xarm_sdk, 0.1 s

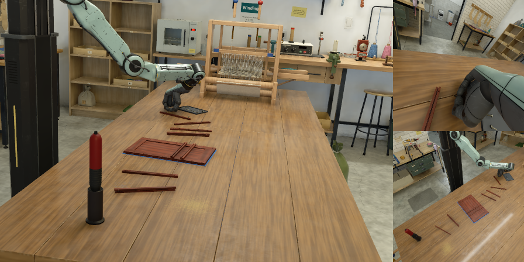R 386 433 -3, -9 -18 -98, -83 55 -2, 0, tips 23 46 128, 25 67 130, 8 52 82, -13 50 73. Base. Camera 1140 -1741 566, -26 93 -28, 96 29 7
arm.set_servo_cartesian([386.1, 432.7, -2.7, -178.8, -11.5, -123.7])
arm.set_gripper_position(0)
arm.move_thumb(22.6, 46.0, 127.7)
arm.move_index(25.1, 66.7, 130.1)
arm.move_middle(8.4, 52.4, 82.4)
arm.move_ring(-13.3, 49.9, 72.8)
base.move(0.0, 0.0, 0.0)

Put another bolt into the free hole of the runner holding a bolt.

arm.set_servo_cartesian([386.1, 432.7, -2.8, -178.8, -11.5, -123.7])
arm.move_thumb(23.0, 46.6, 127.6)
arm.move_index(25.1, 65.9, 130.0)
arm.move_middle(8.4, 52.4, 81.4)
arm.move_ring(-13.2, 49.4, 73.2)
base.move(0.2, 0.0, 0.0)
